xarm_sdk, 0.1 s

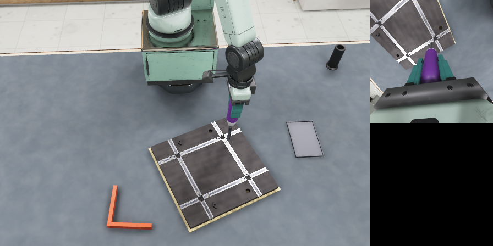R 334 152 207, 0 0 -100, -100 -4 0, 34. Camera 1001 -31 1071, -58 3 -81, 5 100 0
arm.set_servo_cartesian([334.5, 152.4, 207.3, 179.9, -0.1, -87.8])
arm.set_gripper_position(309)

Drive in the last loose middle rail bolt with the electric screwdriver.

arm.set_servo_cartesian([334.4, 151.4, 206.3, 180.0, -0.1, -87.8])
arm.set_gripper_position(222)
